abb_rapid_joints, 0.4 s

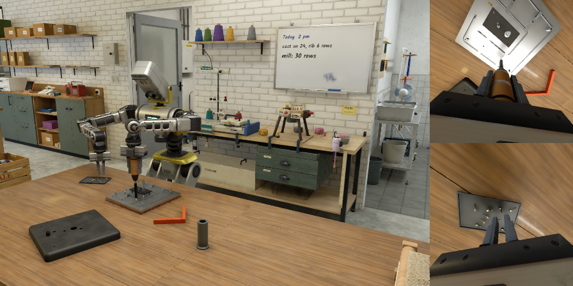R joints 74 43 -87 114 76 -88 21, 386 -146 47, 0 0 -100, -77 64 0, 14. L joints 98 43 -95 77 95 -92 55, 529 269 172, 0 0 -100, -36 93 0, 36. Torso joints 341. Base. Camera 1592 1381 666, -82 -52 -24, -54 84 0
T_ROB_R: MoveAbsJ [73.9,43.1,-86.7,113.8,76.2,-87.9,20.6], vmax, fine, tool0;
T_ROB_R: g_MoveTo 13.8;
T_ROB_L: MoveAbsJ [98.3,43.3,-94.7,77.1,95.4,-92.4,54.7], vmax, fine, tool0;
T_ROB_L: g_MoveTo 35.8;
Set_torso [341.0];
Set_base [0.0,0.0,0.0];

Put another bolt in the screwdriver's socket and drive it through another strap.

T_ROB_R: MoveAbsJ [73.0,43.2,-87.1,113.5,75.3,-87.1,20.4], vmax, fine, tool0;
T_ROB_L: MoveAbsJ [98.4,43.3,-94.6,77.1,95.4,-92.5,54.7], vmax, fine, tool0;
T_ROB_L: g_MoveTo 0.0;
